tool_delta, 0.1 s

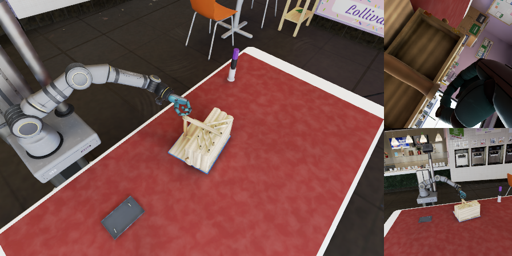R -18 780 678, 29 34 -90, 95 0 31, 0, tips 15 34 90, 16 44 91, 6 36 59. Base. Camera 946, 1 79 61, 100 -1 0

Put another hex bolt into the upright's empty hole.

R504501501500500500501t500501500i500499499m500500500 B500500500
